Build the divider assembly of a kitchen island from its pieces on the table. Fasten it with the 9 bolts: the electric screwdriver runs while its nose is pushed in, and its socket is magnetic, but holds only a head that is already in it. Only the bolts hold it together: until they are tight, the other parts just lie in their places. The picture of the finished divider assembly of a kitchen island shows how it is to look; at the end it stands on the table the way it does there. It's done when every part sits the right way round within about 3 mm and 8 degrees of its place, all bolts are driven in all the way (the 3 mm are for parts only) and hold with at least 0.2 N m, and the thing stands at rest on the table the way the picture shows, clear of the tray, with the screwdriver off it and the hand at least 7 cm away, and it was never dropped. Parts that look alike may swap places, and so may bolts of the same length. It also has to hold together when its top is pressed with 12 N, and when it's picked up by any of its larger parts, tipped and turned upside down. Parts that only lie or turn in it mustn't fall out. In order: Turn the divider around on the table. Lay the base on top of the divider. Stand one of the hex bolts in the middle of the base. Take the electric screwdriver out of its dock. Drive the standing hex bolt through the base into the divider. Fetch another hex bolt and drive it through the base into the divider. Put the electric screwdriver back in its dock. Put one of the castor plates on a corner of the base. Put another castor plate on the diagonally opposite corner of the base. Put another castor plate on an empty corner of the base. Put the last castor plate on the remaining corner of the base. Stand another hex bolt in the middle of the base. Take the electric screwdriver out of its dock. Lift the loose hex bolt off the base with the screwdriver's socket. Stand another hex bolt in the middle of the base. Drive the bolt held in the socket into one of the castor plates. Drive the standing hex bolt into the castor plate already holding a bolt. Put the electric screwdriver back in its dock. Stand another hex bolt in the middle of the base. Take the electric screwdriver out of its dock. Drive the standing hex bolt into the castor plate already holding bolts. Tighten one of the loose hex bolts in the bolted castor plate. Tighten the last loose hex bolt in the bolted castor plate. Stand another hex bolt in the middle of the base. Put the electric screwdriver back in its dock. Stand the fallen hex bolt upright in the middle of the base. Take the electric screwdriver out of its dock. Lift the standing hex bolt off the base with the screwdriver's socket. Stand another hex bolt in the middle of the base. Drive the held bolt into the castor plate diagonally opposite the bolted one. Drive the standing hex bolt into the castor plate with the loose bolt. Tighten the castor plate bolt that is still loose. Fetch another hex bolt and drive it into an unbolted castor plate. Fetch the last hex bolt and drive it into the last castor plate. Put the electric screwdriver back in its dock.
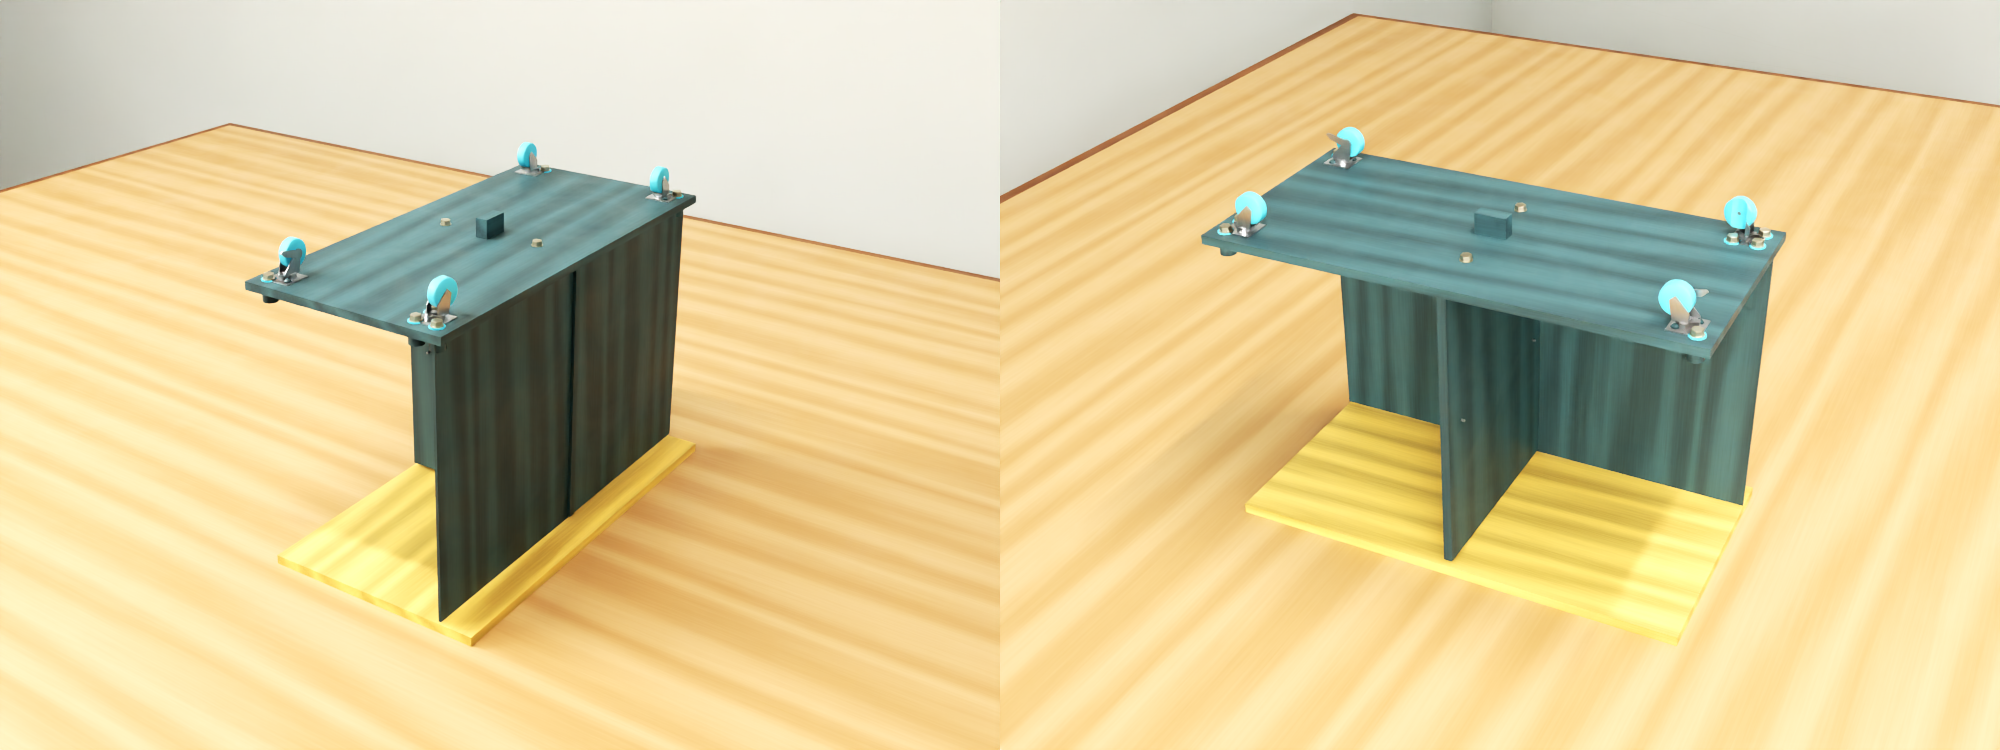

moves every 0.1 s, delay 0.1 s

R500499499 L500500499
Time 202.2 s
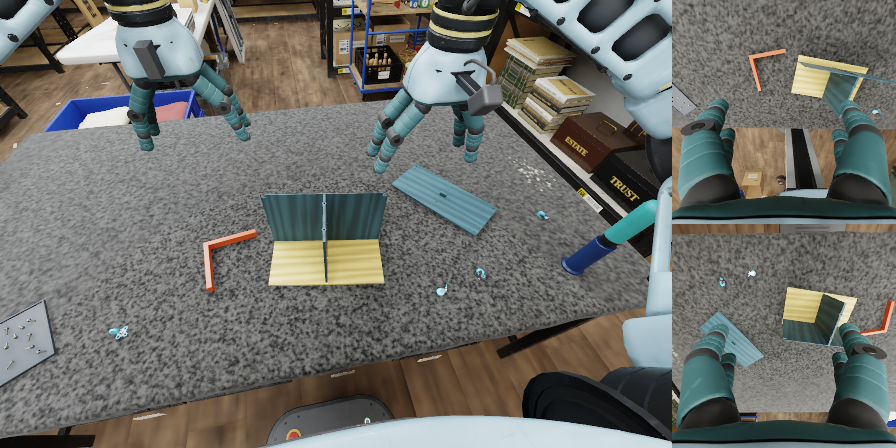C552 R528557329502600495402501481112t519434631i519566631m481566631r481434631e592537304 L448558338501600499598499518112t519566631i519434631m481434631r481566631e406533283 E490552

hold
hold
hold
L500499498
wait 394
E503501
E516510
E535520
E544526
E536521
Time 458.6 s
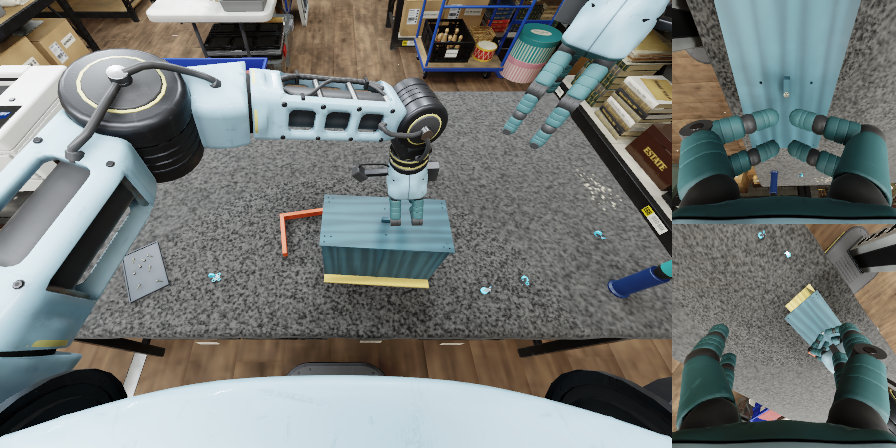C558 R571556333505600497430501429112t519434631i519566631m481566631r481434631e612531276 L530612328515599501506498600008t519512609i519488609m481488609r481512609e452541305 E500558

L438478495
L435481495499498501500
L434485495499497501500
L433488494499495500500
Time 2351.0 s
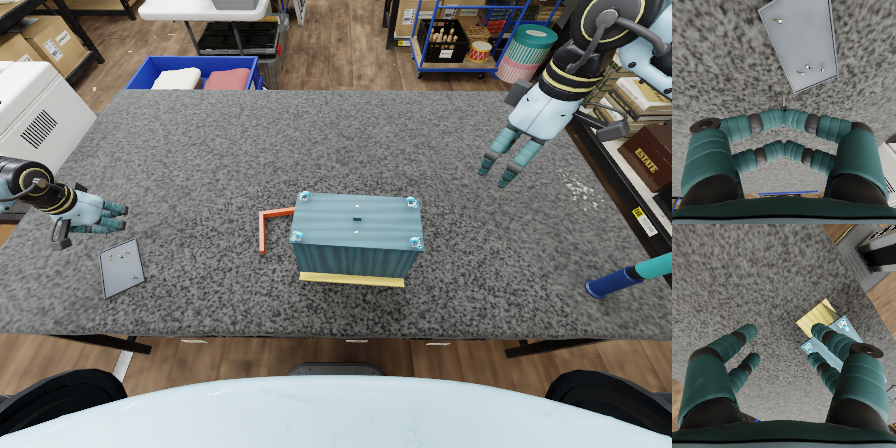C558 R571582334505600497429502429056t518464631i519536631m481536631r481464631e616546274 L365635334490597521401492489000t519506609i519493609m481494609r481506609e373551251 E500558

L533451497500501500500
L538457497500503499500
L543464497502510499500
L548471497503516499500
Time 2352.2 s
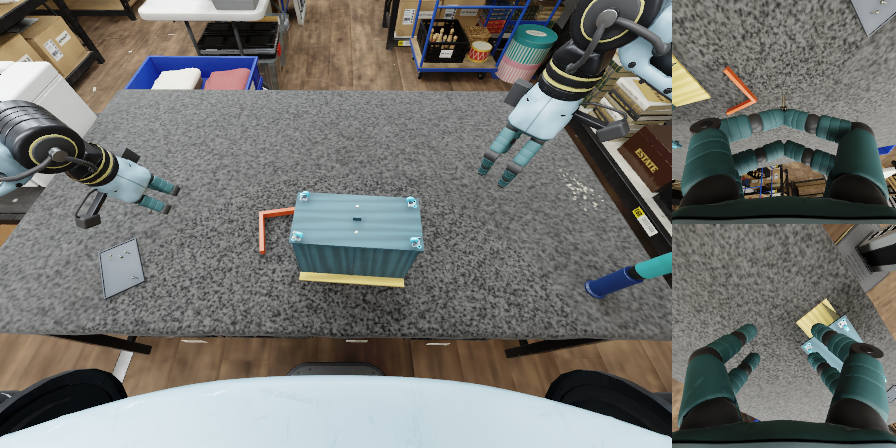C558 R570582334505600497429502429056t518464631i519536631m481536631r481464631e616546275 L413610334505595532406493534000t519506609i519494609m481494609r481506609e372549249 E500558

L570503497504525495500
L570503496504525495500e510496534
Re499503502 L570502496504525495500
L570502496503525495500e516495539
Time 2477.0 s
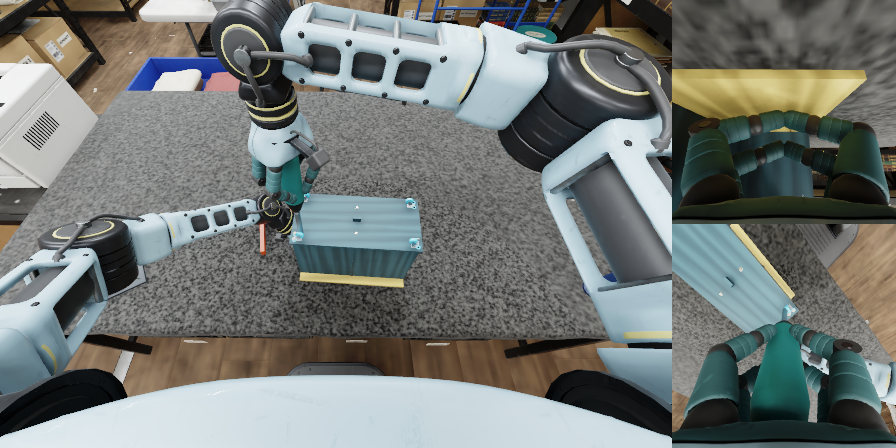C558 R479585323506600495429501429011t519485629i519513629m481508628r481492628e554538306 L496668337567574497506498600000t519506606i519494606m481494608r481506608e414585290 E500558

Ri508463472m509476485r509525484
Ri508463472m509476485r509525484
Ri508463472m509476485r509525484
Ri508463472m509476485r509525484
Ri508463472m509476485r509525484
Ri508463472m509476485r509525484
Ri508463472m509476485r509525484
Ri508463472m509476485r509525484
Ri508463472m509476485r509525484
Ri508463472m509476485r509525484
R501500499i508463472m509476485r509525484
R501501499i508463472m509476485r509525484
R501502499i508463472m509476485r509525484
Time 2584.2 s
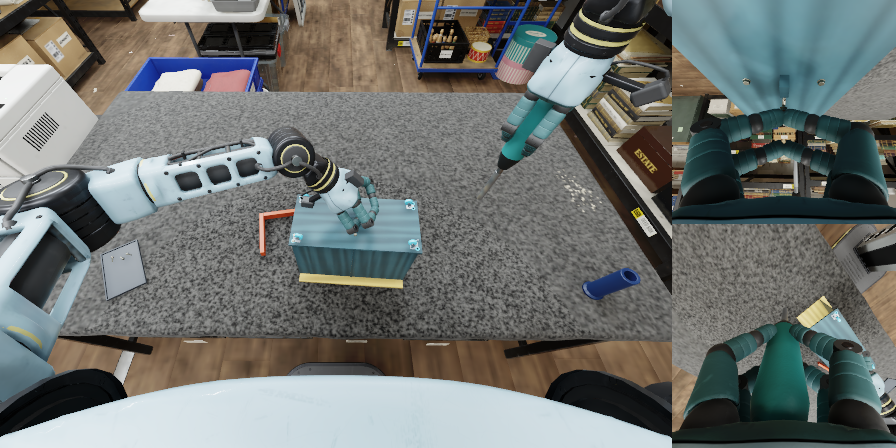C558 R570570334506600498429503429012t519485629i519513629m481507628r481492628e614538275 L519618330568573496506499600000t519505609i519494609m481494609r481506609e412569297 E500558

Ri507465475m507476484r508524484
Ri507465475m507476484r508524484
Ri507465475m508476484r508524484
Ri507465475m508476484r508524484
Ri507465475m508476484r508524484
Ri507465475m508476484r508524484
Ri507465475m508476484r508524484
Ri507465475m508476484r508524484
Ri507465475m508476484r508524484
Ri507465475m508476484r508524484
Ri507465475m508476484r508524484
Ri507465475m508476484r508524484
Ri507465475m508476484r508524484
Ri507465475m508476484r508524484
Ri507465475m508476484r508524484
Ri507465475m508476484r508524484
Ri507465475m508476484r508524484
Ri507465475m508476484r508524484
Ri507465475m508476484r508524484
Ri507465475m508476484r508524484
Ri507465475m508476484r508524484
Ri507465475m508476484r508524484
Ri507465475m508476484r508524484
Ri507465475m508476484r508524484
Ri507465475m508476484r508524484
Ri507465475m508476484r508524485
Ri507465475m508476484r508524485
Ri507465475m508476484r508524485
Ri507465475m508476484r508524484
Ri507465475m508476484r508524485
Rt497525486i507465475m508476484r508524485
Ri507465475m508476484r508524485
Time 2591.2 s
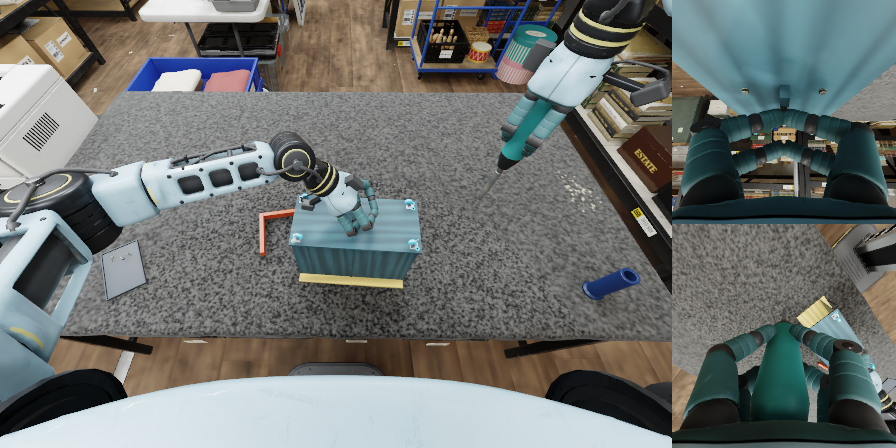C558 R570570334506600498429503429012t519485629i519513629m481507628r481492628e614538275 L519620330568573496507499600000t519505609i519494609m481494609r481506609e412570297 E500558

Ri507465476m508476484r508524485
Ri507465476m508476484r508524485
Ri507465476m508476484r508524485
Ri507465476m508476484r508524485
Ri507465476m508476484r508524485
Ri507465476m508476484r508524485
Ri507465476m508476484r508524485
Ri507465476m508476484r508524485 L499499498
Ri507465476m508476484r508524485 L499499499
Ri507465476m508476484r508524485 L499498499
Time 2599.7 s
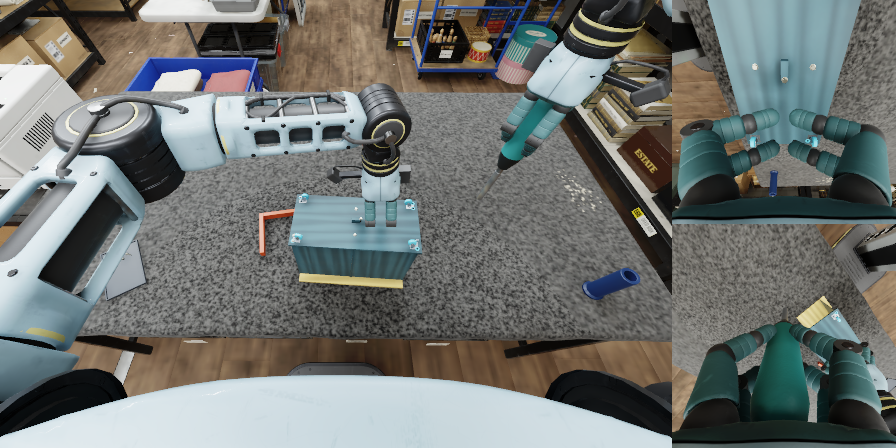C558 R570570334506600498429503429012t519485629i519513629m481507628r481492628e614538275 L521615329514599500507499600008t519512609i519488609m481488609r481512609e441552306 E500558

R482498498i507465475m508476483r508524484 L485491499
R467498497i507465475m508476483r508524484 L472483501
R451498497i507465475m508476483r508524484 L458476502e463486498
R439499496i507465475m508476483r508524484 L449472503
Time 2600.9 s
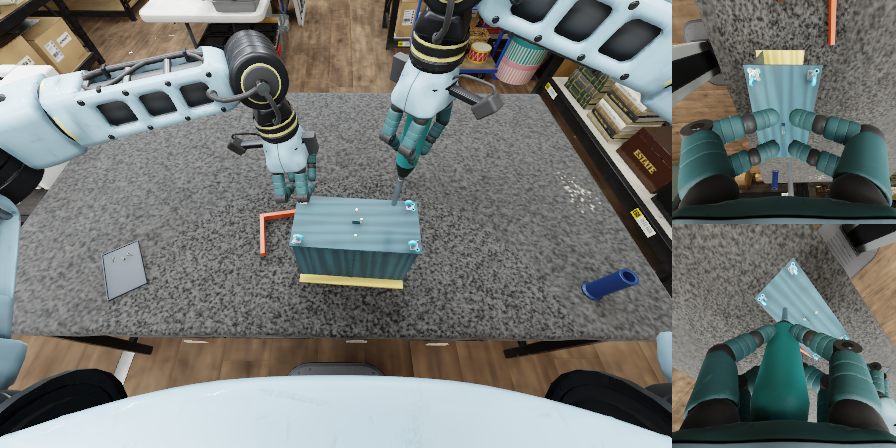C558 R525574332507600498429503429012t518485629i519513629m481507628r481492628e592535296 L481600332517599501507498600008t519512609i519488609m481488609r481512609e406546297 E500558

R467516497i507465475m508476483r508524484 L438517503499500497500
R475513497i507465475m508476483r508524484 L444518503499500497500
Ri507465475m508476483r508524484 L455516502
R494503498i507465475m508476483r508524484 L469512500
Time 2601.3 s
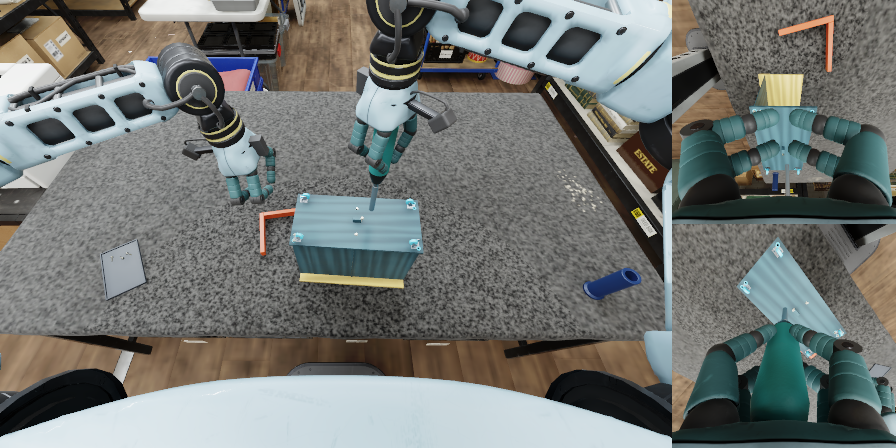C558 R515578332507600499430504429012t518485629i519513629m481507628r481492628e585534300 L463604334521598500507499600008t519512609i519488609m481488609r481512609e393547287 E500558

Ri507464475m508477485r508522486 L483507499500500500500
R501499499i507464475m508477485r508522486 L493502499500500500500
Ri507464475m508477485r508522486
Ri507464475m508477485r508522486
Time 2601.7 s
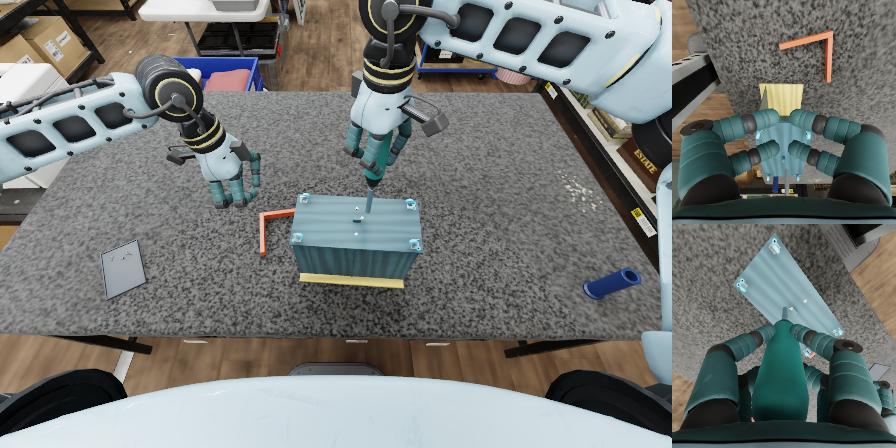C558 R514578332507600499429504429013t518485629i519514629m481506627r481493628e583534300 L457607334522598499507499600008t519512609i519488609m481488609r481512609e388549282 E500558

Ri507464475m508477485r508522486
Ri507464475m508477485r508522486
Ri507464475m508477485r508522486
Ri507464475m508477485r508522486
Ri507464475m508477485r508522486
Ri507464475m508477485r508522486
Ri507464475m508477485r508522486
Ri507464475m508478486r508522487
Ri507464475m508478486r508521487
Ri507464475m508478486r508521487
Ri507464474m508477485r508521486
Ri507464475m508478486r508521487
Ri507464475m508478486r508521487
Ri507464475m508478486r508521487
Ri507464475m508478486r508521487
Ri507464475m508478486r508521487
Ri507464475m508478486r508521487
Ri507464475m508478486r508521487
Ri507464475m508478486r508521487
Ri507464475m508478486r508521487
Ri507464475m508478486r508521487
Ri507464475m508478486r508521487
Ri507464474m508478486r508521487
Ri507464474m508478486r508521487
Ri507464474m508478486r508521487
Ri507464474m508478486r508521487
Ri507464474m508478486r508521487
Ri507464474m508478486r508521487
Ri507464474m508478486r508521487
Ri507464474m508478486r508521487
Ri507464474m508478486r508521487
Ri507464474m508478486r508521487
Ri507464474m508478486r508521487
Ri507464474m508478486r508521487
Rt498526485i507464474m508478486r508521487
Ri507464474m508478486r508521487
Ri507464474m508478486r508521487
Ri507464474m508478486r508521487
Ri507464474m508478486r508521487
Ri507464474m508478486r508521487
Ri507464474m508478486r508521487
Ri507464473m508478486r508521487
Ri507464473m508478486r508521487
Ri507464473m508478486r508521487
Ri506464473m508478486r508521487
Ri506464473m508478486r508521487
Ri506464473m508478486r508521487
Ri506464473m508478486r508520487
Ri506464473m508478486r508520487
Ri506464473m508478486r508520487
Ri506464473m508478486r508520487
Ri506463473m508478486r508520487
Ri506463473m508478486r508520487
Ri506463473m508478486r508520488
Ri506463473m508478486r508520488
Ri506463473m508478486r508520488
Ri506463473m508478486r508520488
Ri506463473m508478486r508520488
Ri506463473m508478486r508520488
Ri506463473m508479486r508520488
Ri506463473m508479487r508520488
Ri506463473m508479487r508520488
Ri506463473m508479487r508520488
Ri506463473m508479487r508520488
R499499497i506463473m508479487r508520488
R494500494i506463473m508479487r508520488
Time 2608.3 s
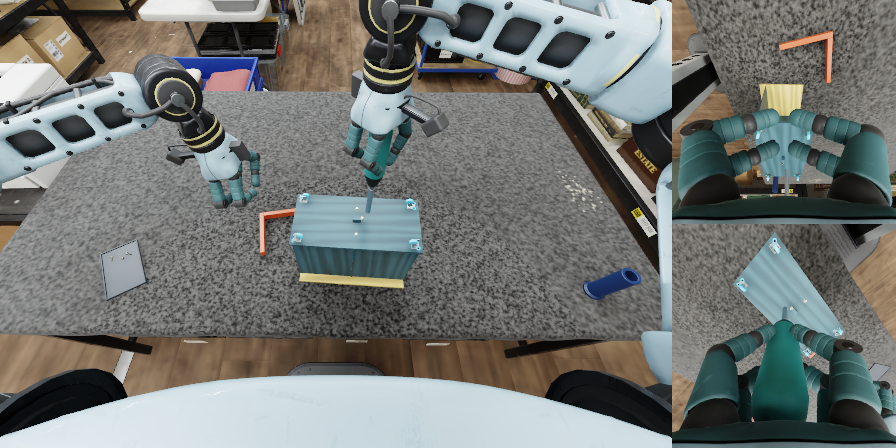C558 R514578332507600499429504429013t518485629i519514629m481506627r481493628e583534300 L457607334522598499506499600008t519512609i519488609m481488609r481512609e388549282 E500558

R492503491i506463473m508479487r508520488
R493506492i506463473m508479487r508520488
R496506494i506463473m508479487r508520488
R499504496i506463473m508479487r508520488
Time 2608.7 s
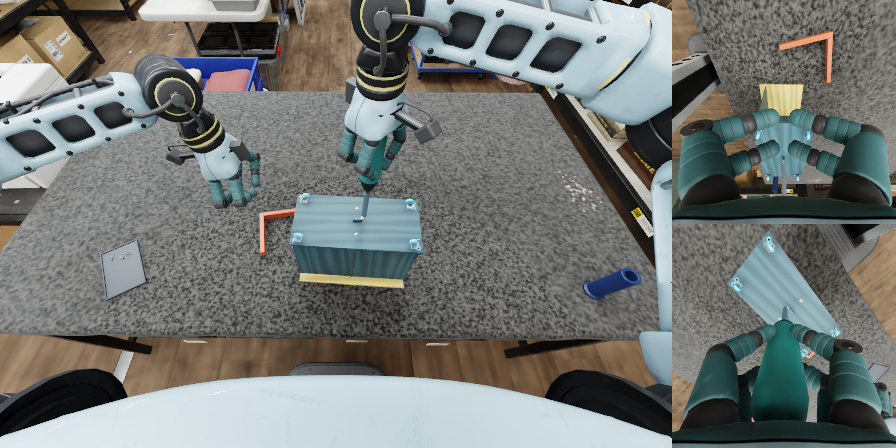C558 R512580330507600499429504429013t518485629i519514629m481506627r481493628e582535301 L457607334522598499506499600008t519512609i519488609m481488609r481512609e388549282 E500558

Ri506463473m508479487r508520488
Ri506463473m508479487r508520488
Ri506463473m508479487r508520488
Ri506463473m508479487r508520488
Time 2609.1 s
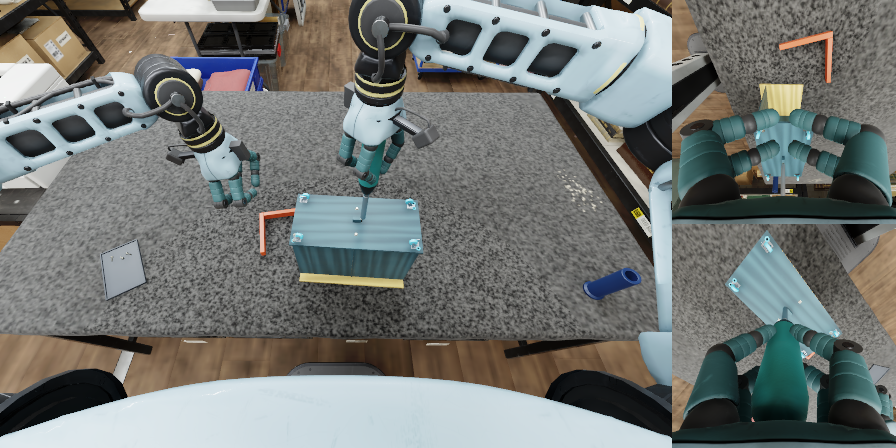C558 R512581330507600499429504429013t518485629i519514629m481506627r481493628e582535301 L457607334522598499506499600008t519512609i519488609m481488609r481512609e388549282 E500558

Ri506463473m508479487r508520488
Ri506463473m507479487r508520489
Ri506463473m507479487r508520489
Ri506463473m507479487r508520489
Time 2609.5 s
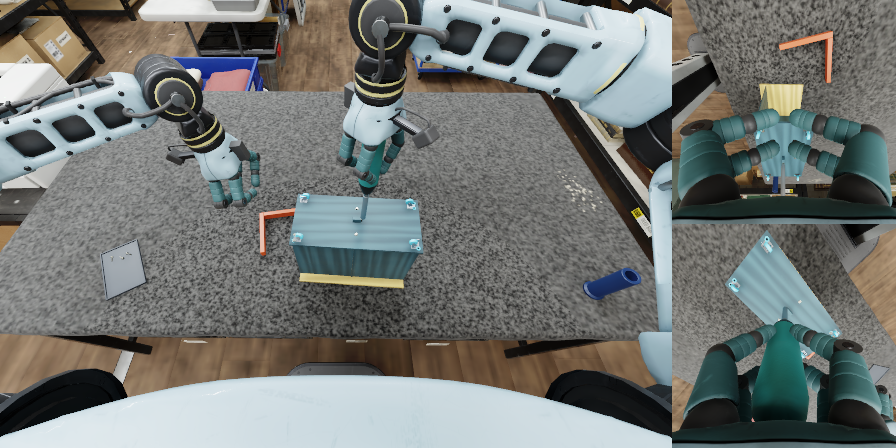C558 R512581330507600499429504429013t518485629i519514629m481506627r481493628e582535301 L457607334522598499506499600008t519512609i519488609m481488609r481512609e388549282 E500558

Ri506463473m507479487r508520488
Ri506463473m507479487r508520488
Ri506463473m507479487r508520488
Ri506463473m507479487r508520488
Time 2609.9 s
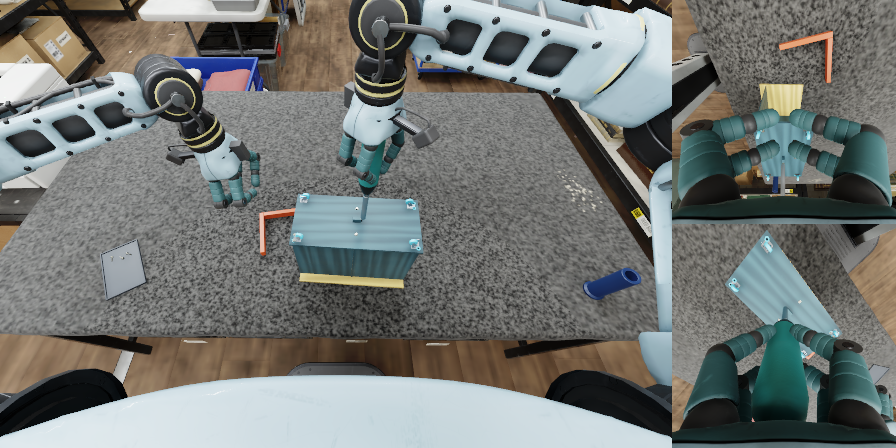C558 R512581330507600499429504429013t518485629i519514629m481506627r481493628e582535301 L457607334522598499506499600008t519512609i519488609m481488609r481512609e388549282 E500558

Rt498527485i506463472m507479487r508520488
Ri506463472m507479487r508520488
R501499499i506463472m507479487r508520488
Ri506463472m507479487r508520488
R501500499i506463472m507479487r508520488
R501501499i506463472m507479487r508520488
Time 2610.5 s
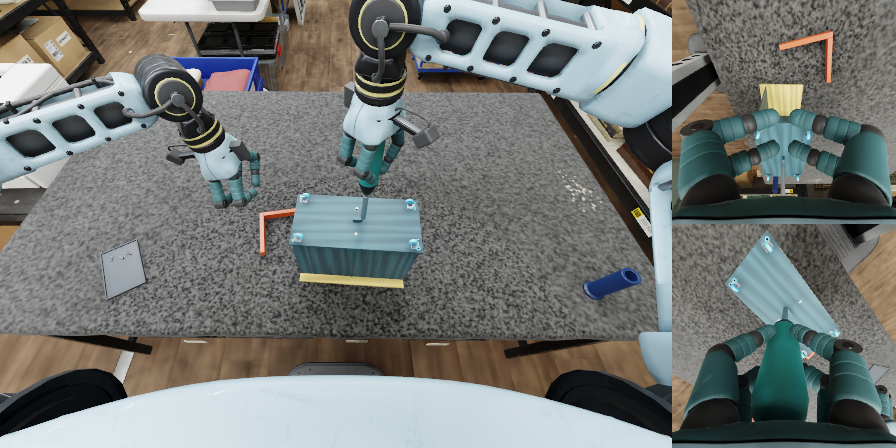C558 R512581330507600499429504429013t518485629i519514629m481506627r481493628e582535301 L457607334522598499506499600008t519512609i519488609m481488609r481512609e388549282 E500558

Ri506463472m507479487r508520488
Ri506463472m507479487r508520488
Ri506463472m507479487r508520488 L501500499
R501501499i506463472m507479487r508520488
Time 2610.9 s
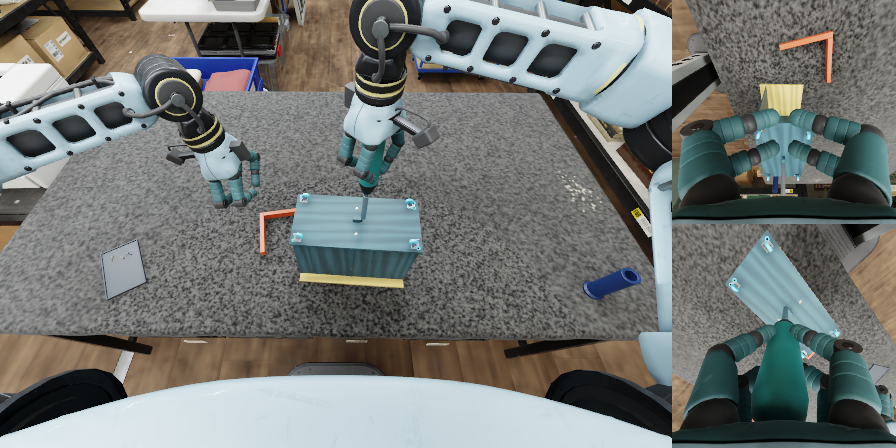C558 R512581330507600499429504429013t518485629i519514629m481506627r481493628e582535301 L457607334522598499506499600008t519512609i519488609m481488609r481512609e388549283 E500558

Ri506463472m507479487r508520488
Ri506463472m507479487r508520488
Ri506463472m507479487r508519488
R501501499i506463472m507479487r508519488
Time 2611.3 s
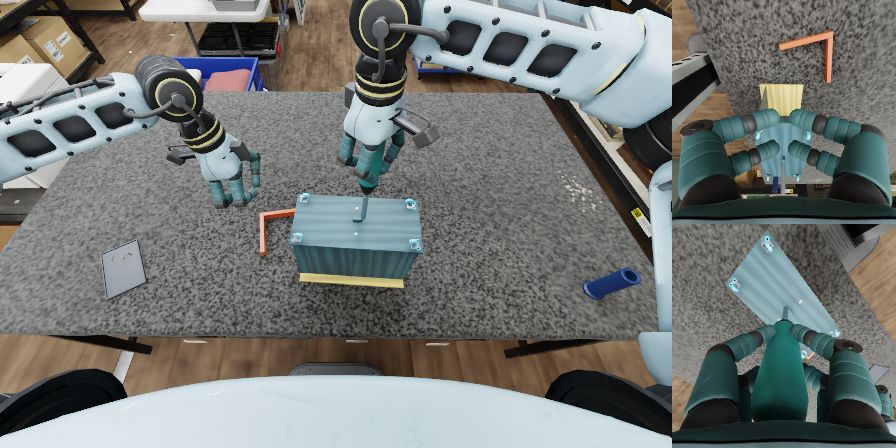C558 R512581330507600499429504429013t518485629i519514629m481506627r481493628e582535301 L457607334522598499506499600008t519512609i519488609m481488609r481512609e388549283 E500558

Ri506463472m507479487r508519488
Ri506463472m507479487r508519488
Ri506463472m507479487r508519488
R501500499i506463472m507479487r508519488
R501499499i506463472m507479487r508519488
R501498499i506463472m507479487r508519488
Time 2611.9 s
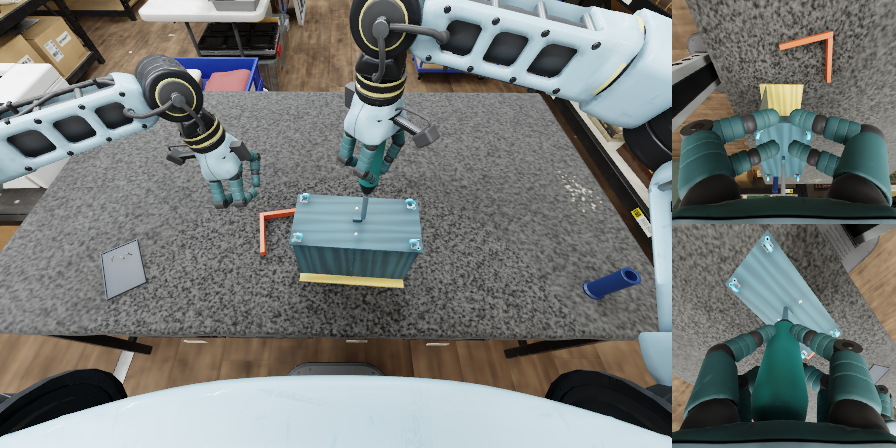C558 R512581330507600499429504429013t518485629i519514629m481506627r481493628e582535301 L457607334522598499506499600008t519512609i519488609m481488609r481512609e388549283 E500558

Ri506463472m507479487r508519489
R500499498i506463472m507479487r508519489
Ri506463472m507479487r508519488
Ri506463472m507479488r508519489
Ri506463472m507479488r508519489
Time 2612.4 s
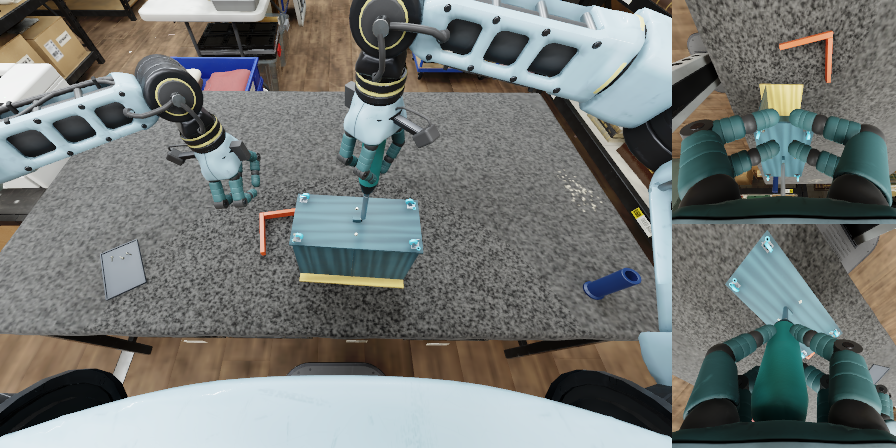C558 R512581330507600499429504429013t518485629i519514629m481506627r481493628e582535301 L457607334522598499507499600008t519512609i519488609m481488609r481512609e388549282 E500558

R500499499i506463472m507479488r508519489
Ri506463472m507479487r508519489
R500499499500501500500i506463472m507479487r508519489
Ri506463472m507479487r508519489
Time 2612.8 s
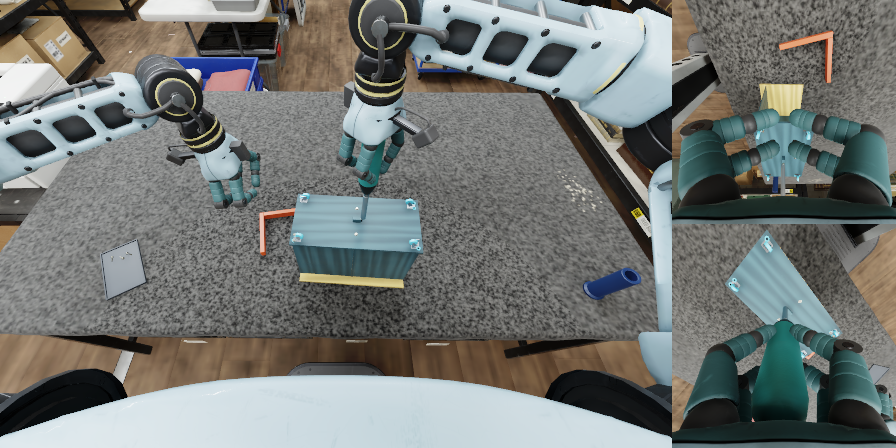C558 R512581330507600499429504429013t518485629i519514629m481506628r481493628e582535301 L457607334522598499506499600008t519512609i519488609m481488609r481512609e388549282 E500558

Ri506463472m507479487r508519489
Ri506463472m507479487r508519489
Ri506463472m507479487r508519489
Ri506463472m507479487r508519489
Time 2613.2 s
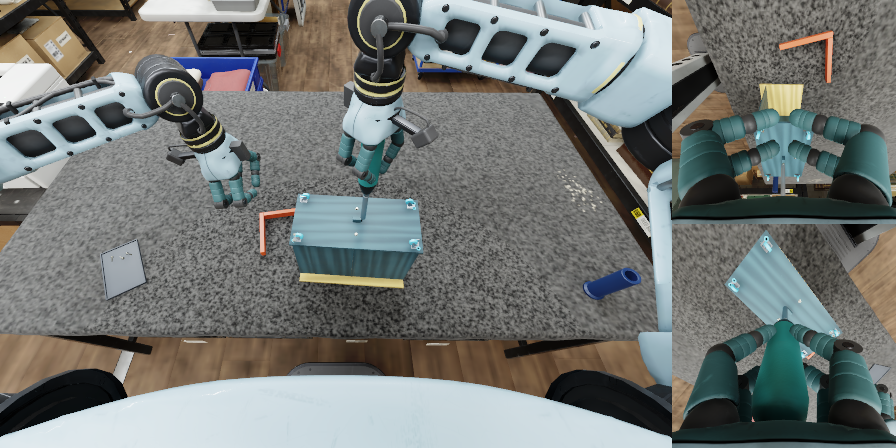C558 R512581330507600499429504430013t518485629i519514629m481506628r481493628e582535301 L457607334522598499506499600008t519512609i519488609m481488609r481512609e388549282 E500558

Ri506463472m507479487r508519489
Ri506463472m507479488r508519489
Ri506463472m507479488r508519489
Ri506463472m507479488r508519489
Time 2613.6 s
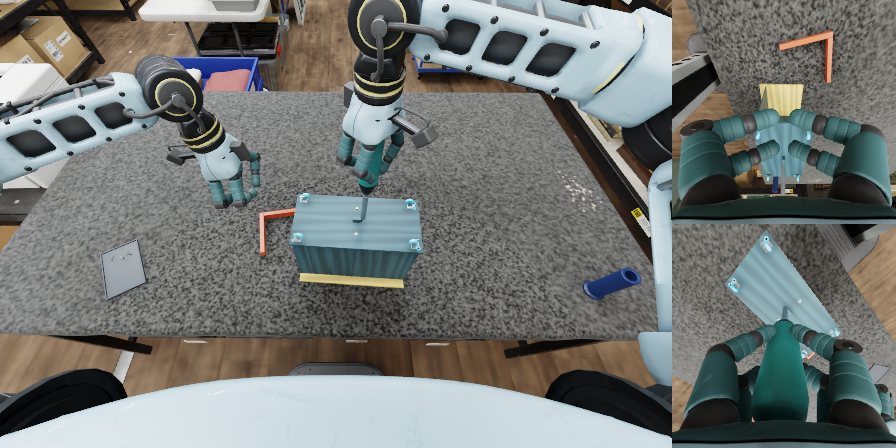C558 R512581330507600499429504430013t518485629i519514629m481506628r481493628e582535301 L457607334522598499507499600008t519512609i519488609m481488609r481512609e388549282 E500558

Ri506463472m507479487r508519489
R500500499i506463472m507479487r508519489
Ri506463472m507479487r508519489
Ri506463472m507479487r508519489
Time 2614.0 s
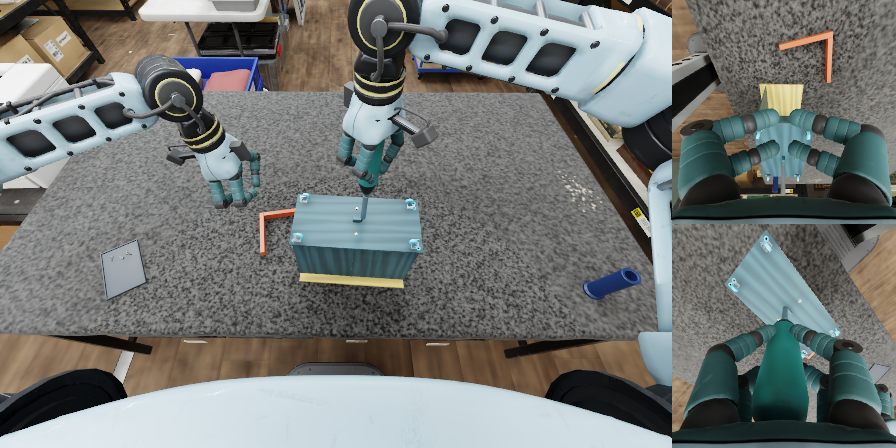C558 R512581330507600499429504430013t518485629i519514629m481506628r481493628e582535301 L457607334522598499506499600008t519512609i519488609m481488609r481512609e388549282 E500558

Ri506463472m507479487r508519489
Ri506463472m507479487r508519489
Ri506463472m507479487r508519489
Ri506463472m507479487r508519489
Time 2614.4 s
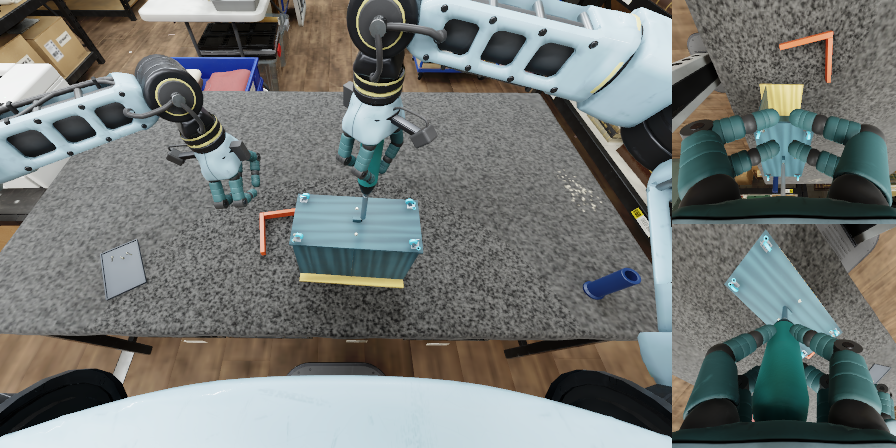C558 R511581330507600499429504430013t518485629i519514629m481506628r481493628e582535301 L457607334522598499506499600008t519512609i519488609m481488609r481512609e388549283 E500558

Ri506463472m507479487r508519489
Ri506463472m507479487r508519489
Ri506463472m507479487r508519489
Ri506463472m507479487r507519489
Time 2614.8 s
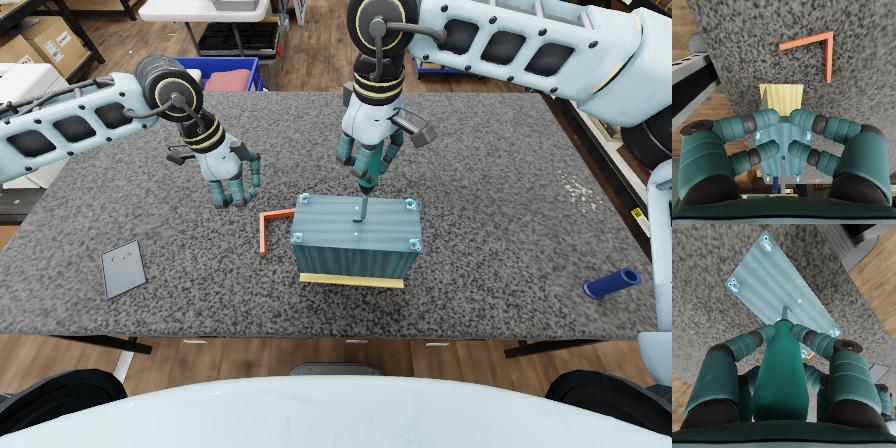C558 R511581330507600499429504430013t518485629i519514629m481506628r481493628e582535301 L457607334522598499506499600008t519512609i519488609m481488609r481512609e388549283 E500558

Ri506463472m507479487r507519489
Ri506463472m507479487r507519489
Ri506463472m507479487r507519489
Ri506463472m507479487r507519489
R500499499i506463472m507479487r507519489
Ri506463472m507479487r507519489
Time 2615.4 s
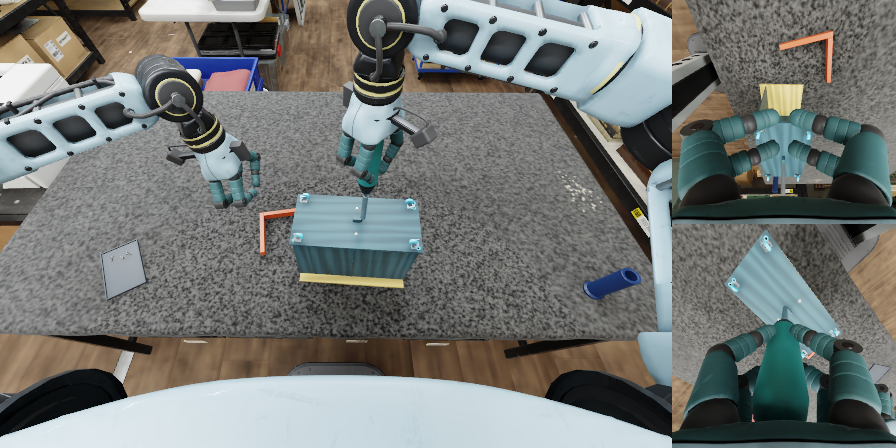C558 R511581330507600499429504430013t518485629i519514629m481506628r481493628e582535301 L457607334522598499507499600008t519512609i519488609m481488609r481512609e388549283 E500558

Ri506463471m507479487r507519489
Ri506463471m507479487r507519489
Ri506463471m507479487r507519489
Ri506463471m507479487r507519489
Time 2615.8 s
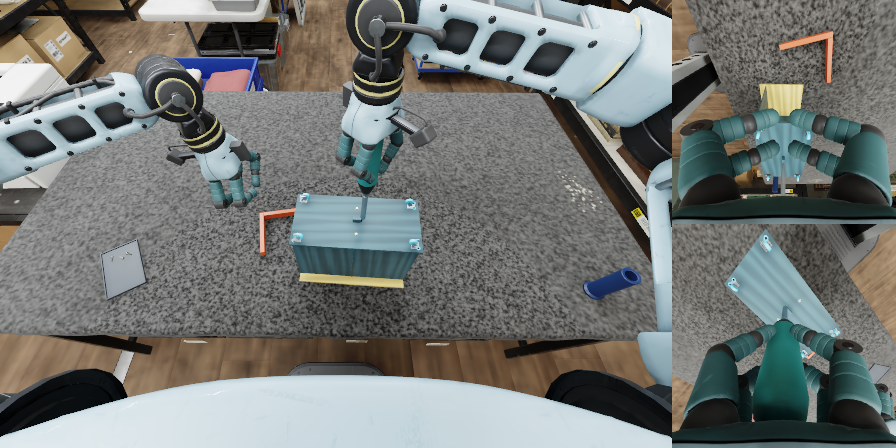C558 R511581330507600499429504430013t518485629i519514629m481506628r481493628e582535301 L457607334522598499506499600008t519512609i519488609m481488609r481512609e388549282 E500558

Ri506463471m507479487r507519489
Ri506463471m507479487r507519489
Ri506463471m507479487r507519489
Ri506463471m507479487r507519489
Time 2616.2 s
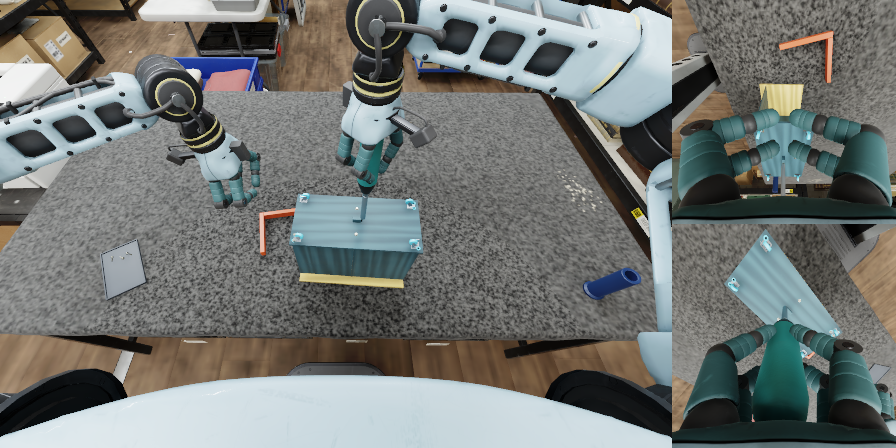C558 R511581330507600499429504430013t518485629i519514629m481506628r481493628e582535301 L457607334522598499507499600008t519512609i519488609m481488609r481512609e388549282 E500558

Ri506463471m507479487r507519489
Ri506463471m507479487r507519489
Ri506463471m507479487r507519489
Ri506463471m507479487r507519489
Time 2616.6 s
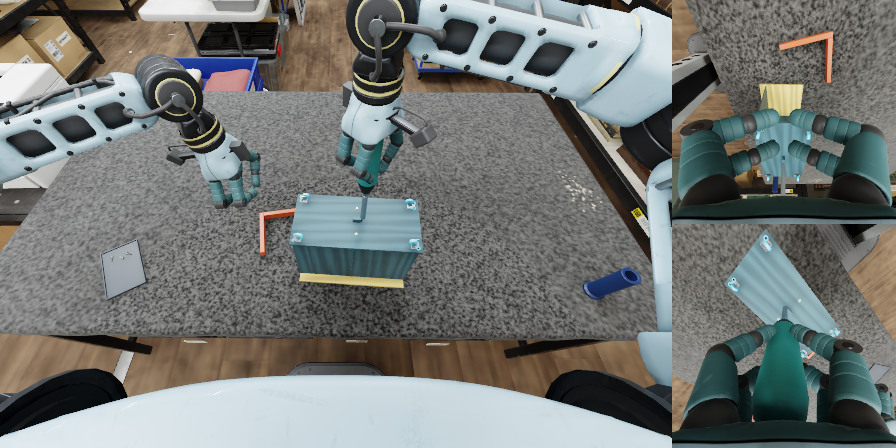C558 R511581330507600499429504430013t518485629i519514629m481506628r481493628e582535301 L457607334522598499506499600008t519512609i519488609m481488609r481512609e388549282 E500558

Ri506463471m507479487r507519489
Ri506463471m507479487r507519489
Ri506463471m507479487r507519489
Ri506463471m507479487r507519489
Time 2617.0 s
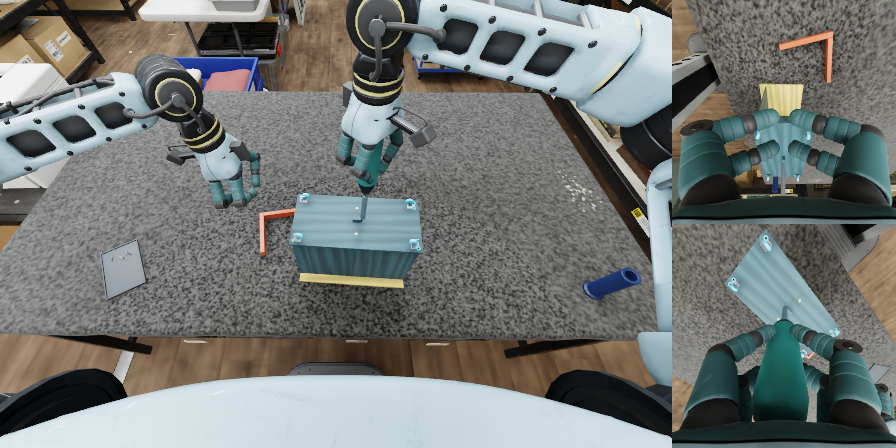C558 R511581330507600499429504430013t518485629i519514629m481506628r481493628e582535301 L457607334522598499506499600008t519512609i519488609m481488609r481512609e388549282 E500558

Ri506463471m507479487r507519489
Ri506463471m507479487r507519489
Ri506463471m507479487r507519489
Ri506463471m507479487r507519489
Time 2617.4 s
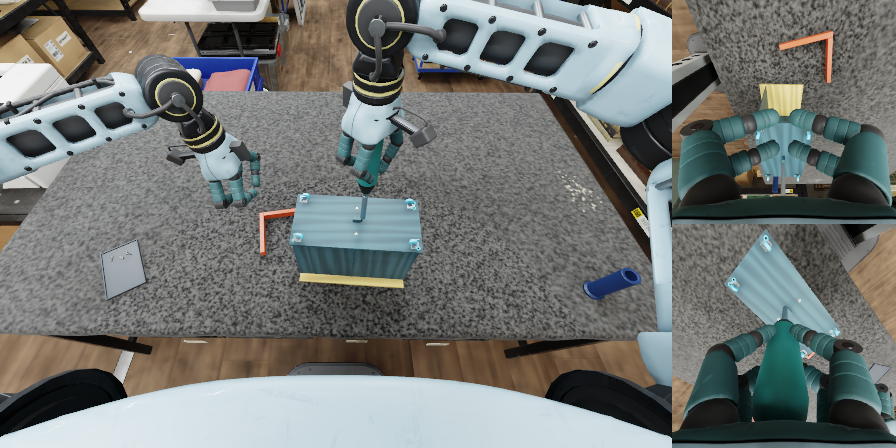C558 R511581330507600499429504430013t518485629i519514629m481506628r481493628e582535301 L457607334522598499506499600008t519512609i519488609m481488609r481512609e388549282 E500558

Ri506463471m507479487r507519489
Ri506463471m507479487r507519489
Ri506463471m507479487r507519489
Rt498527484i506463471m507479487r507519489
